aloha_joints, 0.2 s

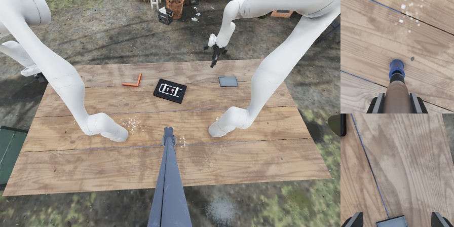R joints -21 33 -29 93 18 58 58, 532 -341 169, 0 1 -100, 95 -30 0, 85. L joints -14 38 57 90 147 -70 55, 388 690 199, 0 1 -100, -37 93 1, 34. Camera -104 -3 800, 36 -2 -93, -5 -100 0
[-0.241, 0.663, 0.996, 1.565, 2.566, -1.230, 0.957, 0.40, -0.362, 0.579, -0.515, 1.624, 0.316, 1.018, 1.012, 1.00]

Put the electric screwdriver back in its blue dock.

[-0.243, 0.664, 0.994, 1.568, 2.562, -1.224, 0.960, 0.00, -0.362, 0.579, -0.515, 1.624, 0.316, 1.018, 1.012, 1.00]
